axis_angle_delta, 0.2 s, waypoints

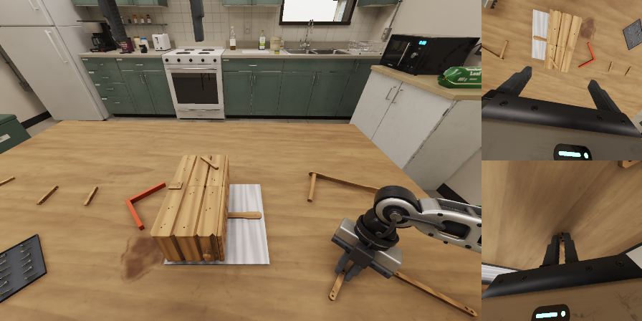R 291 -242 15, -19 17 -97, -67 -74 0, 11. L 449 133 469, 0 0 -100, -1 100 0, 110. Base. Camera 126 2 481, 78 2 -62, 2 -100 0

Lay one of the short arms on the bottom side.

right position: 0.1 0.1 1.3; rotation: -0.29 0.63 -0.72 0.1; gripper: 0.0
left position: -0.2 -0.7 -1.5; rotation: -1.00 -0.02 -0.01 6.3; gripper: 8.7
base: 0.0 0.0 0.0
